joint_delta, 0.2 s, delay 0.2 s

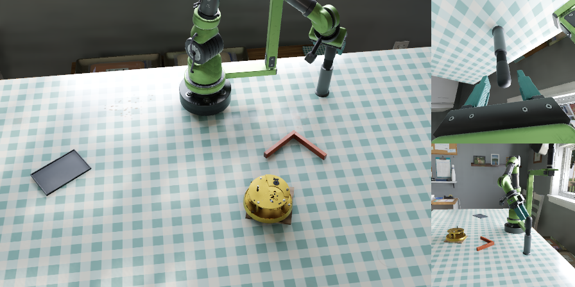R joints -40 5 26 115 18 71 -121, 44 373 975, -48 31 -82, -55 -84 0, 60. Camera 1229 -98 1974, -64 7 -76, 11 99 0

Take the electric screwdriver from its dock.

R497504502503504490504500
